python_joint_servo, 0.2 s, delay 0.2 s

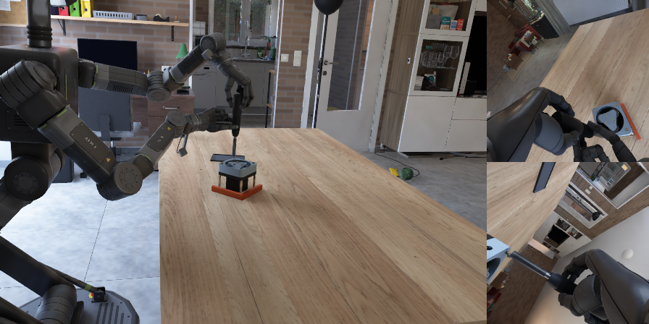R joints 40 0 -51 92 -29 -41 -35, 605 87 224, 97 -23 -2, 23 97 4, 23, tips 13 27 124, 23 64 125, 4 65 124, -10 43 56, -22 42 51. L joints 80 16 -43 77 50 -92 13, 609 79 301, -1 4 -100, -88 48 2, 25, tips 15 -25 124, 23 -64 125, 7 -67 125, -10 -43 56, -22 -42 51. Torso joints 270. Base. Camera 339 -1270 536, 21 93 -31, 98 -20 5
right.servo_j([0.700, -0.006, -0.890, 1.601, -0.515, -0.713, -0.614])
right.gripper.move(0.023)
right.move_thumb(0.013, 0.027, 0.124)
right.move_index(0.023, 0.064, 0.125)
right.move_middle(0.004, 0.065, 0.124)
right.move_ring(-0.010, 0.043, 0.056)
right.move_little(-0.022, 0.042, 0.051)
left.servo_j([1.388, 0.277, -0.752, 1.342, 0.881, -1.614, 0.224])
left.gripper.move(0.025)
left.move_thumb(0.015, -0.025, 0.124)
left.move_index(0.023, -0.064, 0.125)
left.move_middle(0.007, -0.067, 0.125)
left.move_ring(-0.010, -0.043, 0.056)
left.move_little(-0.022, -0.042, 0.051)
torso.move(0.270)
base.move(0.000, 0.000, 0.000)

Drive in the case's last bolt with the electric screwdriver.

right.servo_j([0.699, -0.003, -0.888, 1.592, -0.514, -0.708, -0.610])
right.gripper.move(0.008)
right.move_thumb(0.020, 0.060, 0.111)
right.move_index(0.021, 0.047, 0.119)
right.move_middle(0.005, 0.045, 0.115)
right.move_little(-0.021, 0.041, 0.052)
left.servo_j([1.384, 0.278, -0.754, 1.340, 0.880, -1.613, 0.221])
left.gripper.move(0.011)
left.move_thumb(0.017, -0.058, 0.111)
left.move_index(0.021, -0.048, 0.120)
left.move_middle(0.005, -0.050, 0.118)
left.move_ring(-0.010, -0.044, 0.056)
left.move_little(-0.021, -0.041, 0.052)
